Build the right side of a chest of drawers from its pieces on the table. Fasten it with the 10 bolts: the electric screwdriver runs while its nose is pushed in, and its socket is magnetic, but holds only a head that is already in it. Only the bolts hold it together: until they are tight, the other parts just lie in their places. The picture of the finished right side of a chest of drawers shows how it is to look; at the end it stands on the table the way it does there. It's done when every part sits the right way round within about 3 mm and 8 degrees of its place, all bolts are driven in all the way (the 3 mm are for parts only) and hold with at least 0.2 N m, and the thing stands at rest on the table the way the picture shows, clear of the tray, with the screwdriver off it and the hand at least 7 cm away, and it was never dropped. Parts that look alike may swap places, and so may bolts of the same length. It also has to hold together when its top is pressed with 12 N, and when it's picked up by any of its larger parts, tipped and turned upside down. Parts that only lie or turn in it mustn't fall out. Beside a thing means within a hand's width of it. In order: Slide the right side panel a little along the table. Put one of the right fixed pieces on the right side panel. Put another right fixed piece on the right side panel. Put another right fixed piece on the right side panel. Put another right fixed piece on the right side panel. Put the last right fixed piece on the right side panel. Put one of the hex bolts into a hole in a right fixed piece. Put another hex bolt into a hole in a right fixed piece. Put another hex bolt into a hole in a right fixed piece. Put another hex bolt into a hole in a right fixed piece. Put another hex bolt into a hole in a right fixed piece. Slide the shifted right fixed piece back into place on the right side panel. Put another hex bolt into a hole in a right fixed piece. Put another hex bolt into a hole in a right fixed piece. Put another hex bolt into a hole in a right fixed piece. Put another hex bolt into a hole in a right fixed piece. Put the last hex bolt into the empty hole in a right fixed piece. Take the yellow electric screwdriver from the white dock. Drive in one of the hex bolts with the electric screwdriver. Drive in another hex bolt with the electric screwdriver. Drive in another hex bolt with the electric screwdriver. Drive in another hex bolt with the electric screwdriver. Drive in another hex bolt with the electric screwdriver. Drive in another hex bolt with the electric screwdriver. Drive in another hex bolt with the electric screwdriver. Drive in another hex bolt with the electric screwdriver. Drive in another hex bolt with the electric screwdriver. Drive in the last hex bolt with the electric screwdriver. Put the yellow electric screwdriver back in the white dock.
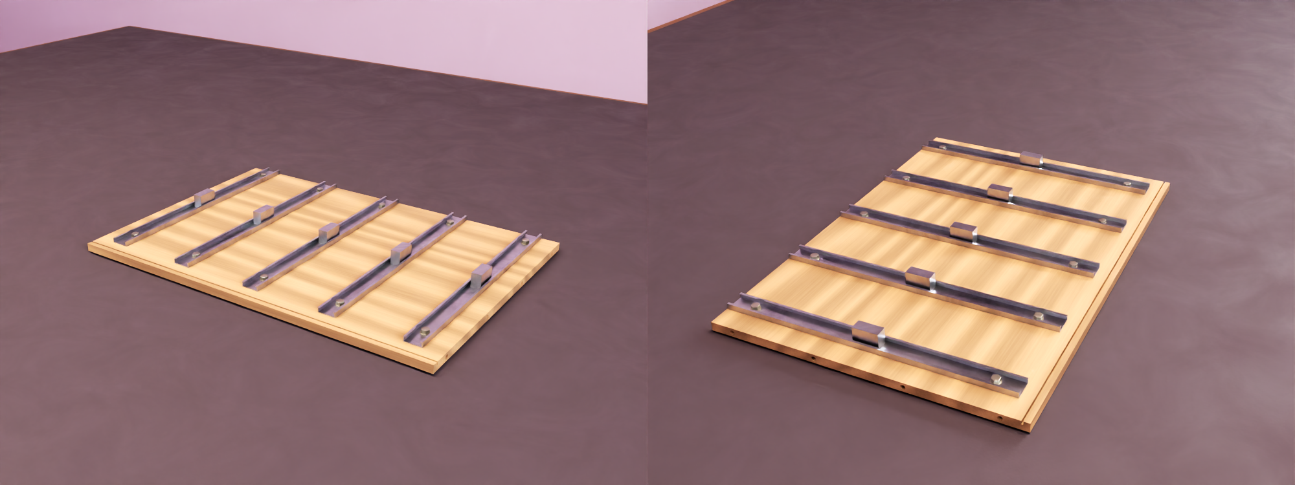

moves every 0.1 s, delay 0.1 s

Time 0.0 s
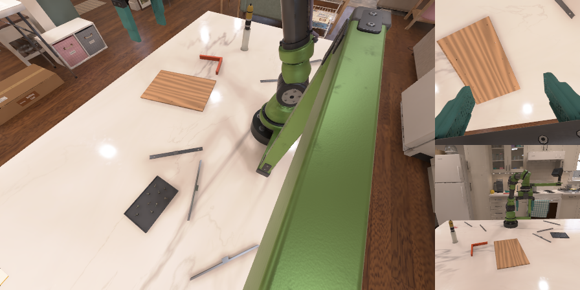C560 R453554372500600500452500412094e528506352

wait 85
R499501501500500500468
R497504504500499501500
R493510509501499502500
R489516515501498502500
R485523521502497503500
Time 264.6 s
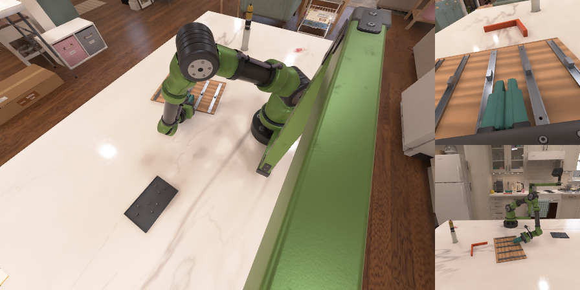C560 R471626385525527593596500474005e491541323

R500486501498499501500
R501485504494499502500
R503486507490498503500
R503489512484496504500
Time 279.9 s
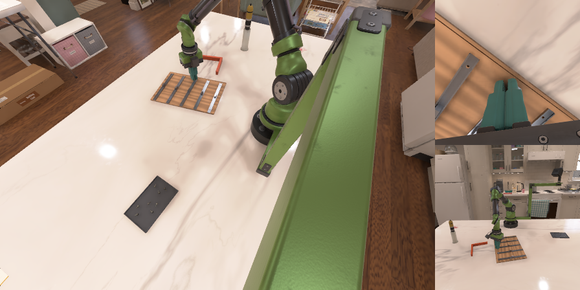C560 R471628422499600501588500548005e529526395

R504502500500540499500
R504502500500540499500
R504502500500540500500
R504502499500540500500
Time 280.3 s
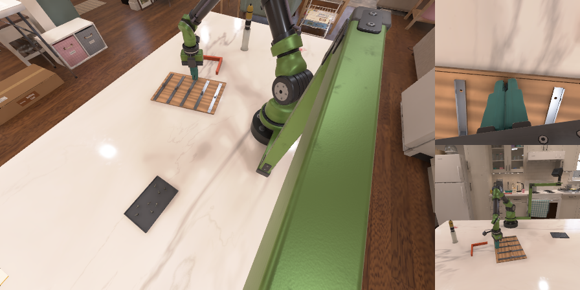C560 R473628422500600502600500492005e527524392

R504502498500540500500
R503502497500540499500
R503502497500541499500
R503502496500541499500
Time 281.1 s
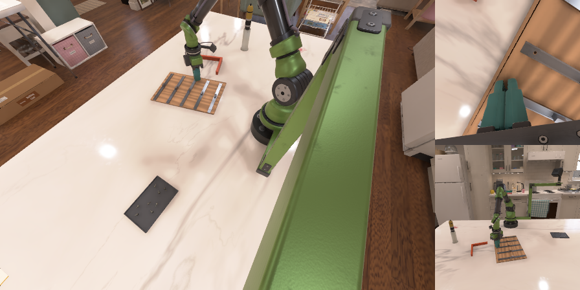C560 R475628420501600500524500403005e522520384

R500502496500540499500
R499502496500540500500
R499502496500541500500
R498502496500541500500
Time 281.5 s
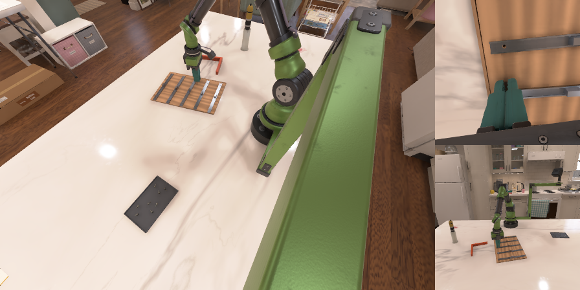C560 R475628418502600500474500404005e519520381

R498502497500540500500
R497502497500540500500
R497503497500540500500
R496503497500540500500
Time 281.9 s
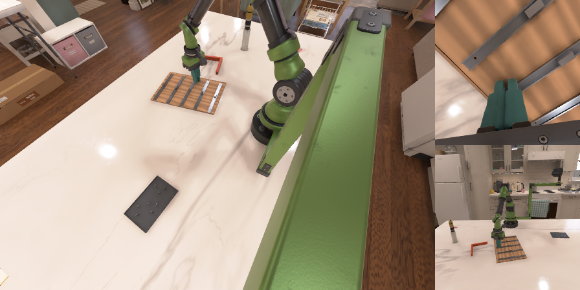C560 R474628417501600499424500434005e516520378

R496503498500540500500
R496503499499540500500
R495503499499540500500
R495502500500541500500
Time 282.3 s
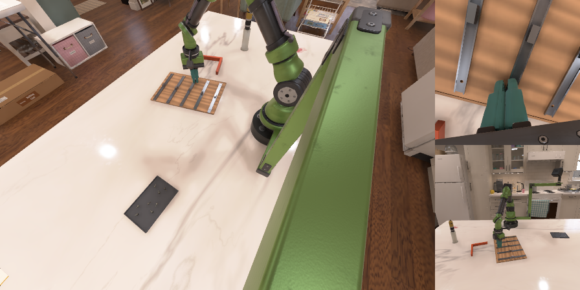C560 R473628416500600499401500487005e513520374

R496502501500541500500
R496502501500540500500
R496502502500540500500
R497502502500540500500
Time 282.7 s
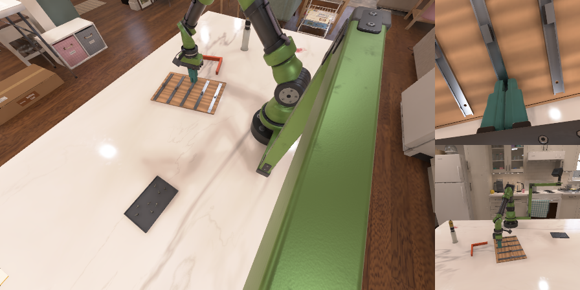C560 R471628417499600499414500551005e508522369

R497502502500540500500
R497502503500540500500
R498502503500540500500
R498502503500540500500
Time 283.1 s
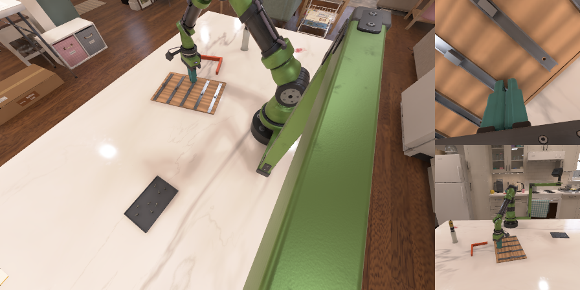C560 R470628418499600499456501590005e504525366

R499502503500541500500
R499502503500541500500
R500502503500540500500
R500502503500540500500
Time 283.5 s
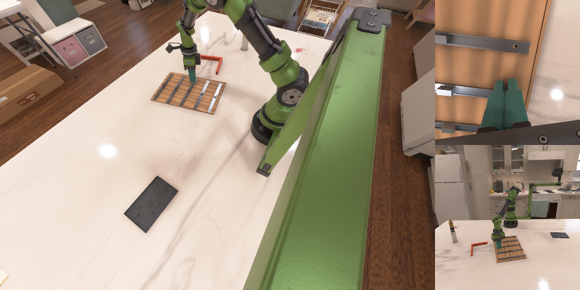C560 R469628419498600500506500600005e501527363

R501502503500540500500
R502502503500539500500
R502502503500538500500
R502502503500535499500e493508494
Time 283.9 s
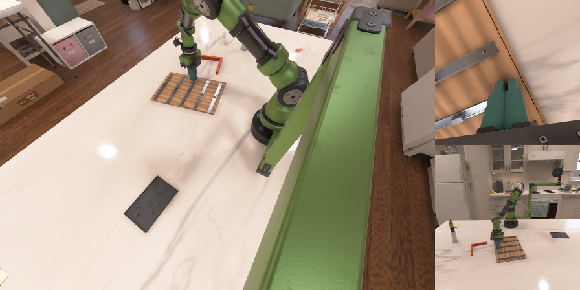C560 R470628421498600500565501576005e496531359

R502502502500531499500
R502502501501528500500
R502502501501526500500
R502502501500526500500
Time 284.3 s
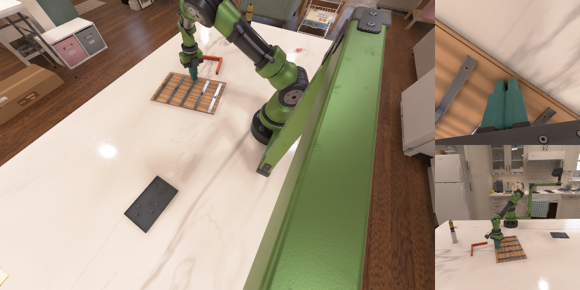C560 R471628422499600501589500545005e494533357

R502502500500526500500e490512491
R502501500501524500500e487517486
R501501499500520500500e487519486
R501500499500514500500
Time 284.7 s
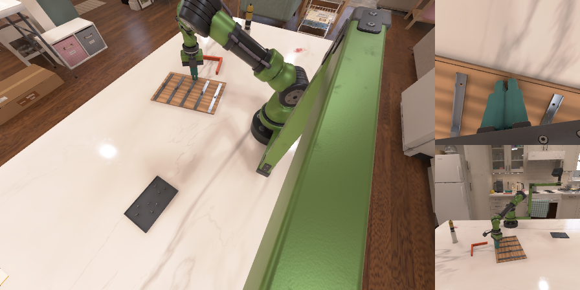C560 R472628422499600502599501510005e490537353

R500500499500507499500e493511493
hold
hold
R499500499
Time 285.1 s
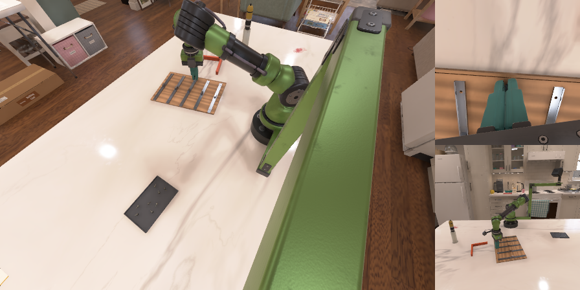C560 R473628422500600502600500497005e487542350

hold
hold
hold
R499500499500500501514
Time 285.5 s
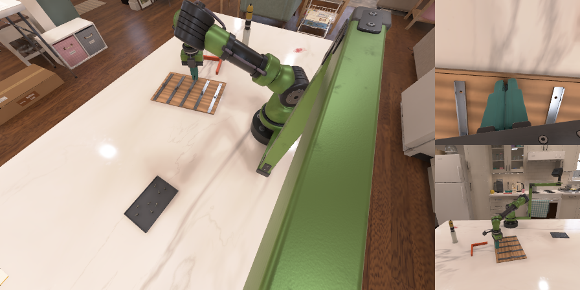C560 R473628422501600502600500497005e487542350

R499500499500500501508
hold
hold
hold
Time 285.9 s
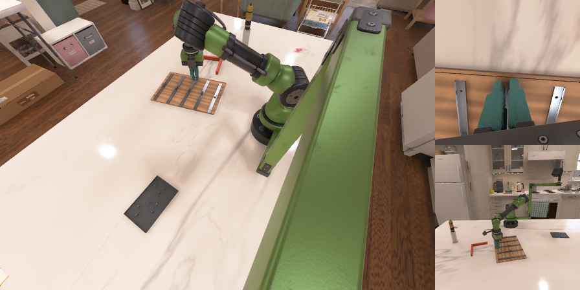C560 R472628422500600502600500497017e488542350

hold
R500499500e498503499
R500498499
R500496498e498503495
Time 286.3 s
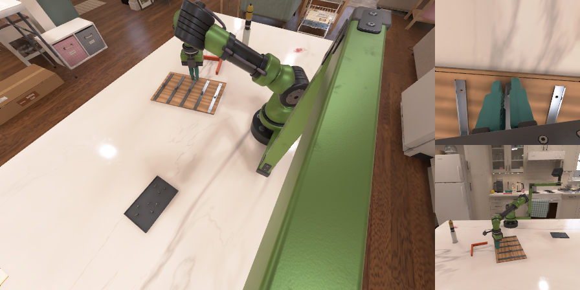C560 R472628422500600502600500497013e487542350

R500492495
R500491491e498502488
R500492488e497505484
R499494487e497506484
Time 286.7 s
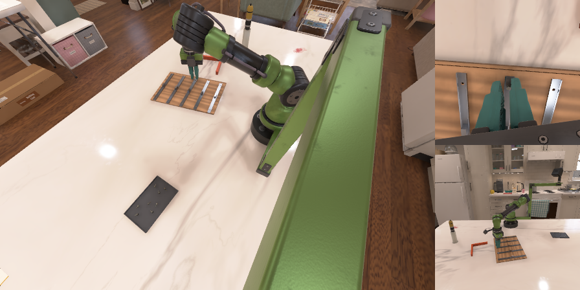C560 R472625420500600502600500497013e487543346

R500495490
R500497494
hold
hold
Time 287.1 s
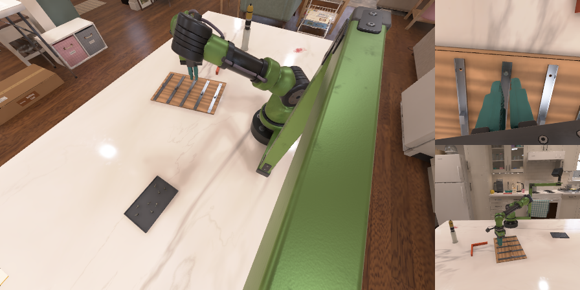C560 R472623415500600502600501497013e487544341

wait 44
R500500500500500500513
R500499499500498500500
R499497498500494500500
R498496495499487500500
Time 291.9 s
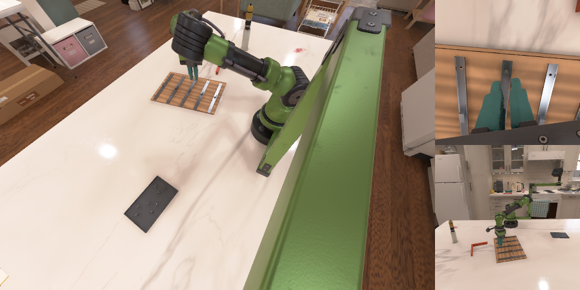C560 R472623415500600502600500501026e487543341

R496495491499479500500
R494494487500470500500
R493495484501462500500
R493496481500458500500
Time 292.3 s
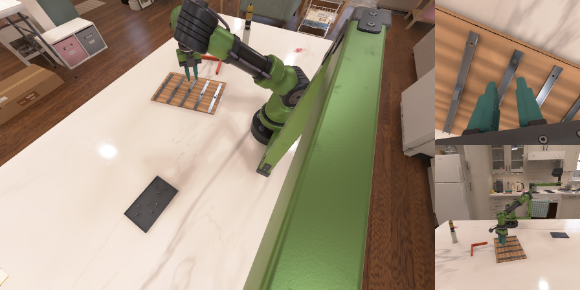C560 R470621411499600501594500534026e489538340

R493495480500457500500
R493495480500457500500
R494495479500457500500
R495496478500457500500
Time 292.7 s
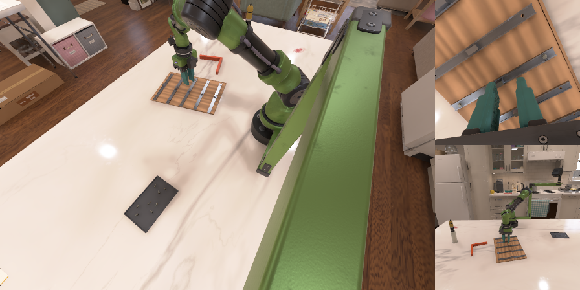C560 R467619402498600501555500583026e496530338

R496497478500457500500
R498497478500457500500
R499496478500457500500
R499497478500457500500
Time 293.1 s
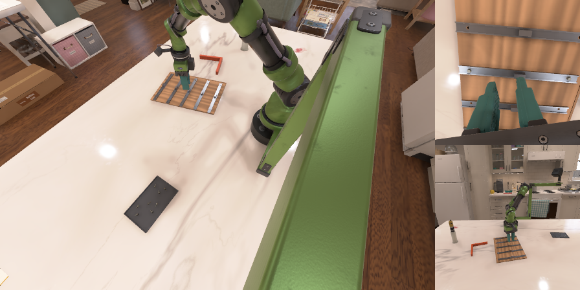C560 R466617393498600500494500600026e503522337

R498497477499457501500
R497498477499457501500
R497498477499457500500
R499498477499457500500
